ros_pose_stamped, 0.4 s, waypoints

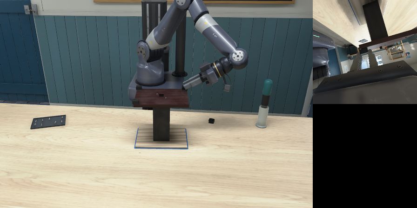R 407 198 213, 7 -87 -49, 100 8 0, 22. Base. Camera 1507 201 649, -90 -10 -43, -11 99 -1
pose: {position: {x: 0.4074, y: 0.1982, z: 0.2132}, orientation: {x: 0.585, y: 0.633, z: -0.345, w: 0.371}}
gripper: {position: 0.0217}
base: {forward: 0.0000, left: 0.0000, turn_left: 0.000}

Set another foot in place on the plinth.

pose: {position: {x: 0.4064, y: 0.1993, z: 0.2097}, orientation: {x: 0.585, y: 0.632, z: -0.346, w: 0.373}}
gripper: {position: 0.0004}
base: {forward: 0.0000, left: 0.0001, turn_left: 0.000}
